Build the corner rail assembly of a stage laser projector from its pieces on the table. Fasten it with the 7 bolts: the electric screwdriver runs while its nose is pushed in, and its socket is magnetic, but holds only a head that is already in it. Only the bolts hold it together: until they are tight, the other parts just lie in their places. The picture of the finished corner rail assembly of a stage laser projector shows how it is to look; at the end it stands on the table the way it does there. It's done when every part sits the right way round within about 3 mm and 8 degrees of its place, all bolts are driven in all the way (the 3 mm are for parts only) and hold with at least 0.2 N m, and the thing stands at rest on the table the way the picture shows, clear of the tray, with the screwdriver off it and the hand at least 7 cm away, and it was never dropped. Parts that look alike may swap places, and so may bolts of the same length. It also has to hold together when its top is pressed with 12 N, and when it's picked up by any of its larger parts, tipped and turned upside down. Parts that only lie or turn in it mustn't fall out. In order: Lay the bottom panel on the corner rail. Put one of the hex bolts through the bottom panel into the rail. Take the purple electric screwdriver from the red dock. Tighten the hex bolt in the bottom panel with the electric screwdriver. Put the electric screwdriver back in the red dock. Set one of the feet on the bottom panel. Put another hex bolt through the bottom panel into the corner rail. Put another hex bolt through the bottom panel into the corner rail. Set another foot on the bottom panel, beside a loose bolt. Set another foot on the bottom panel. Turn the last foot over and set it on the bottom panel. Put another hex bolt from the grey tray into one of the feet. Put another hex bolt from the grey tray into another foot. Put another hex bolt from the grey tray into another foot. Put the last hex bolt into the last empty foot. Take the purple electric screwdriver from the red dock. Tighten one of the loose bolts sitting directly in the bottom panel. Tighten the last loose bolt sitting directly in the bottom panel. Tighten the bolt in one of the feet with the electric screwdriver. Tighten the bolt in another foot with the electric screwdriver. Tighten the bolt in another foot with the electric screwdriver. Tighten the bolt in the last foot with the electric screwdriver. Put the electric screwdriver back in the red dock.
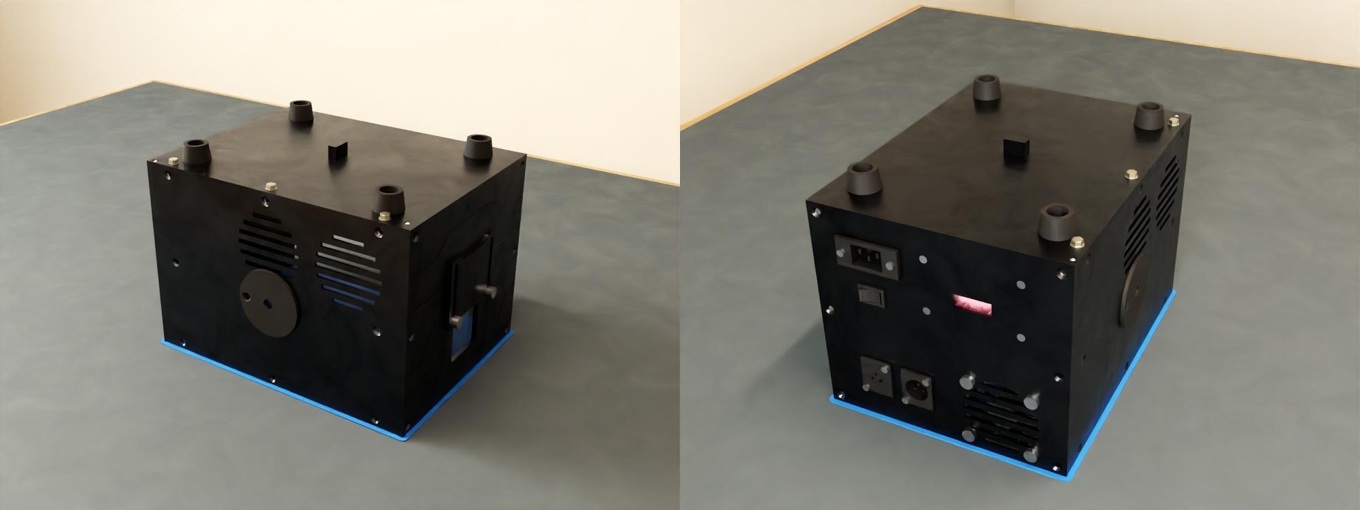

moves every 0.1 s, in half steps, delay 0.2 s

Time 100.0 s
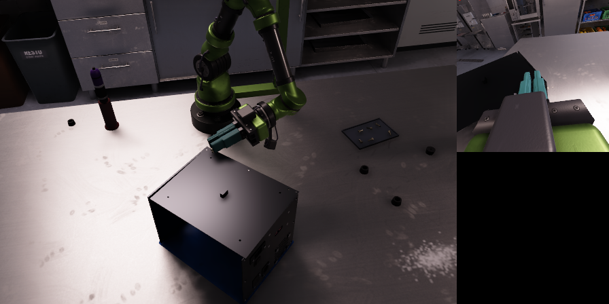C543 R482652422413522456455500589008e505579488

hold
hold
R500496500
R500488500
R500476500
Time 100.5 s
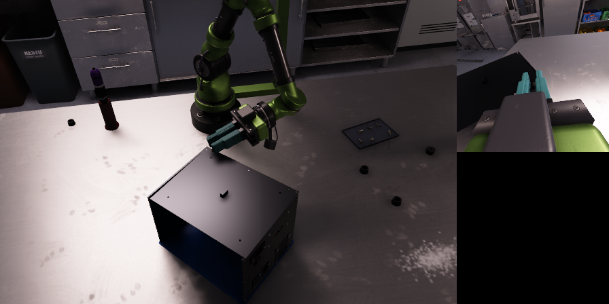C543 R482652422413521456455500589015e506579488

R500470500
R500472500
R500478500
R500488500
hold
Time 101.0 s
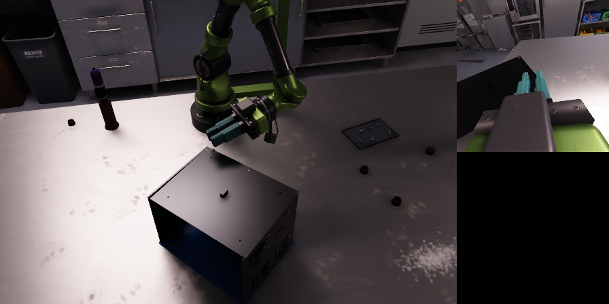C543 R482646422413522456455500589015e502577491

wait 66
R500500500500500500540
R493500504501504497540
R482500509503510496540
R462498521503520492540
R440496537503530487540
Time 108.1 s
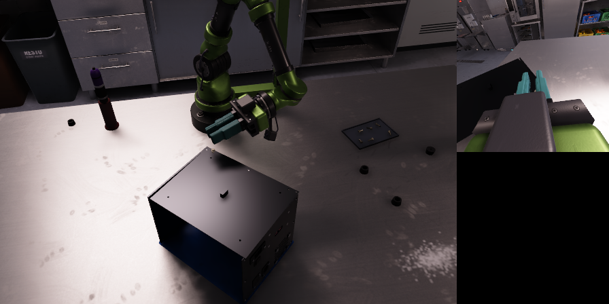C543 R481645422413522457456500590015e501576492

R420494546505540484538
R408492553505546479500
R402490555503550479500
R404490555501550479500
R409492555498550479500
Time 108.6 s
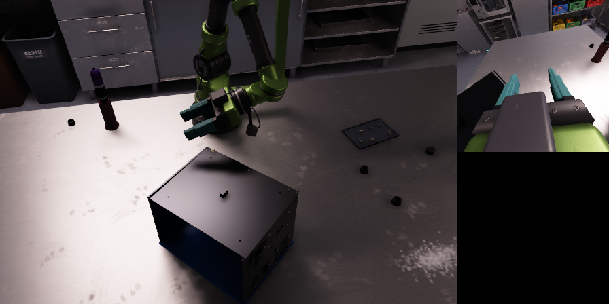C543 R463643432407535486485501599069e493574495

R414494556496550479500
R415496558496548479500
R417496562495548480500
R420496564491550482500
R426500566488550481500
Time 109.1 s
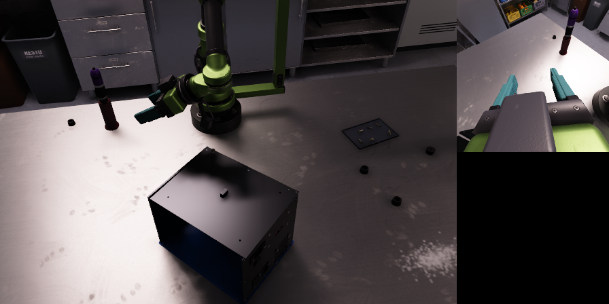C543 R438642448420554527532500595070e484572500

R429502569487548482500
R433504572486548485500
R435506575485548487500
R434506578485548487500
R434506578483550488500
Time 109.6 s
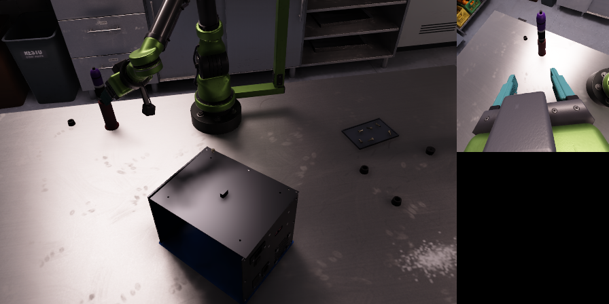C543 R418642466450570551572501569070e479572501

R436504574482550491500
R439506571481546494500
R442508567479544495500
R455520558485534496500
R474532546493518499500
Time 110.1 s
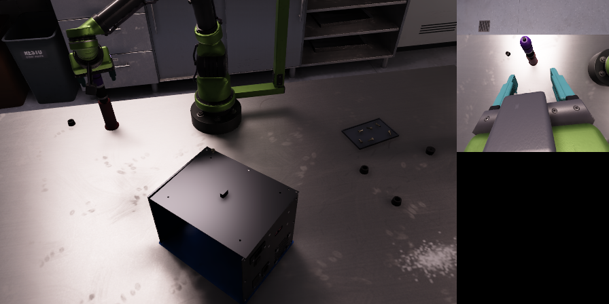C543 R400643487483583554596500529070e474573494

R487534531498508501500
R494526519498502501500
R500514509
R501506502
hold
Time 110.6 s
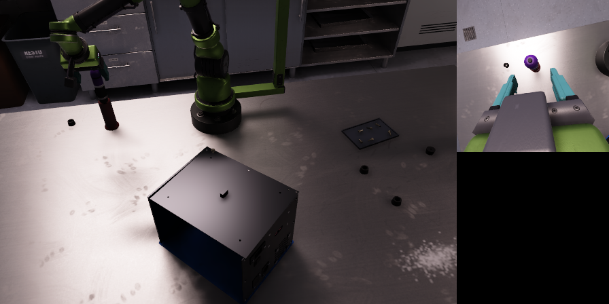C543 R393650499494587549599500512070e468576488

hold
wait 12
R499502503
R499506507
R499516512
R499526516
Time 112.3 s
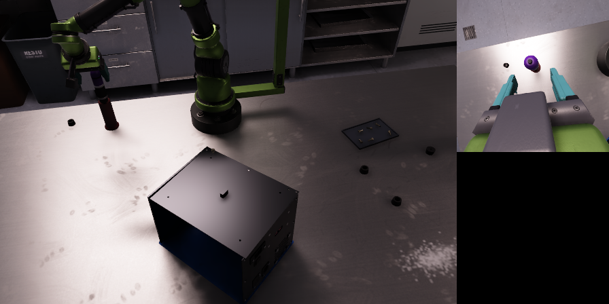C543 R393651499494587549599500512070e468575489

R499534521
R500540522
R499540525
R500536522
R500528518
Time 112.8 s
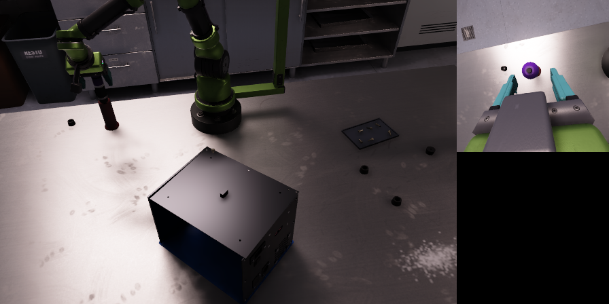C543 R393659504494587549599500512070e466576487

R499520512
R497514508
R498510505
hold
hold
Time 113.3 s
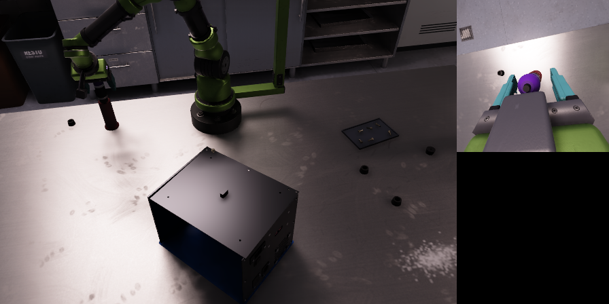C543 R393666508494587549599500512070e464578485

R500500500500500500460
R500500500500500500460
R500500500500500500460
hold
R500500500500500500460
R500500500500500500460
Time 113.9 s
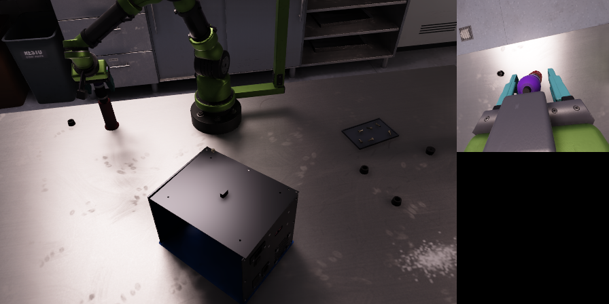C543 R393667508494587549599500512053e463578485

R500500500500500500490
R500500500500500500490
R500500500500500500490
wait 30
R500498500
R500494500
R500486500
R500472500
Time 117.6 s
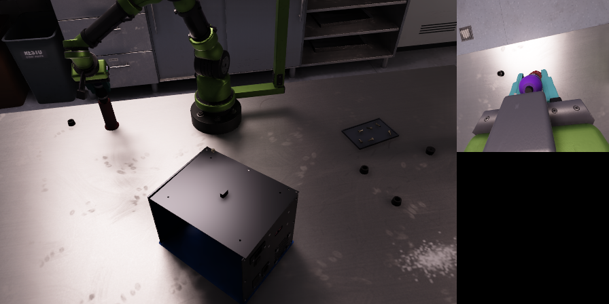C543 R393667508494587549599500512035e463578485

R500458500
R500444500
R502430499
R503422501
R504420496
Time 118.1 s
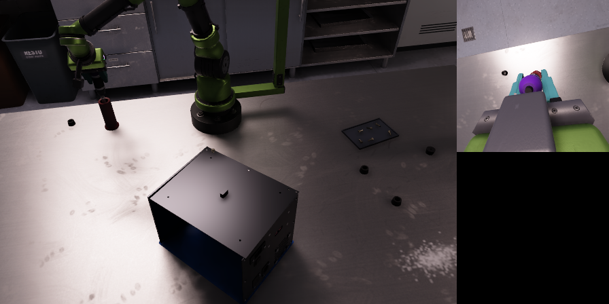C543 R393656508494587549599500512035e467575490

R510422488502498499500
R516428479502494499500
R523436466500490500500
R530444454500488500500
R538452438500484500500
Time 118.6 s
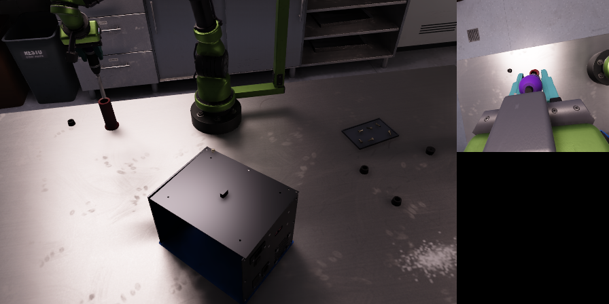C543 R396635505492587549599500515035e472572500

R545460428502482499500
R548464422502480499500
R549468420500480500500
R552466420500480500500
R555466421500480500500
